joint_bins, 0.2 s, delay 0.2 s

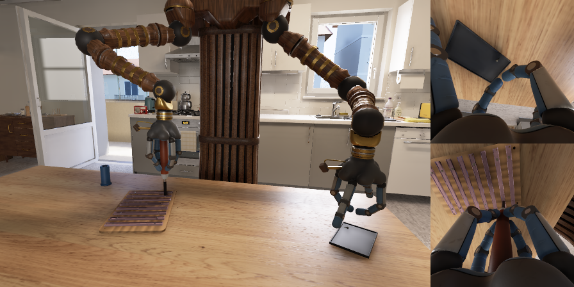R joints 40 80 -125 115 62 -65 -57, 527 -145 134, 3 -2 -100, -78 63 -4, 21, tips 0 -20 179, 21 -4 178, 3 21 177, -19 3 177. L joints 80 52 -100 86 52 -79 69, 586 513 51, 0 0 -100, -56 -83 0, 4, tips 0 12 163, 146 0 157, 0 -12 163, -146 0 157. Torso joints 497. Base. Camera 1362 241 408, -96 -21 -20, -22 98 1

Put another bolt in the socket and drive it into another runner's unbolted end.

128 128 128 128 128 128 128 8 128 128 128 128 128 128 128 128 128 128 128 128 128 125 131 129 123 125 155 5 128 128 128 128 128 128 128 128 128 128 128 128 127 128 128 128
